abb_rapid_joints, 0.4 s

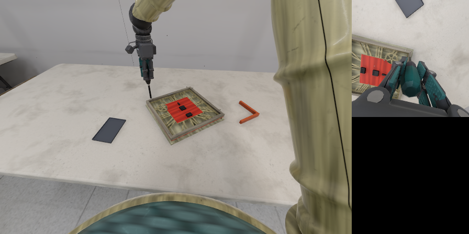R joints 144 -13 36 77 -9 -67 96, 728 219 954, -4 5 -100, 84 55 -1, 27. Torso joints 406. Base. Head 6 44. Camera 131 8 1258, 71 8 -70, 11 -99 0
MoveAbsJ [143.9,-12.9,35.7,77.4,-8.7,-66.6,96.4], vmax, fine, tool0;
g_MoveTo 27.1;
Set_torso [406.4];
Set_base [0.0,0.0,0.0];
Set_head [6.2,44.4];

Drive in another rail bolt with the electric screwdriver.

MoveAbsJ [143.9,-13.1,35.7,77.7,-8.7,-66.2,96.5], vmax, fine, tool0;
g_MoveTo 1.3;
Set_base [-0.1,0.0,0.0];
